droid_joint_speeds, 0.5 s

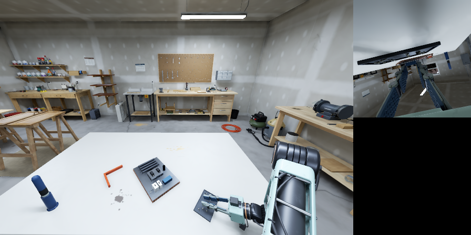R joints 38 59 -5 115 76 77 5, 446 -31 46, 44 85 -31, -89 46 0, 28. Torso joints 304. Base. Camera 13 135 718, 93 0 -37, 0 -100 0

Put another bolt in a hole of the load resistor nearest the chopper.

[-0.01, 0.04, -0.01, -0.07, -0.05, 0.02, 0.02, 0.92, 0.000, 0.000, 0.000, 0.000]
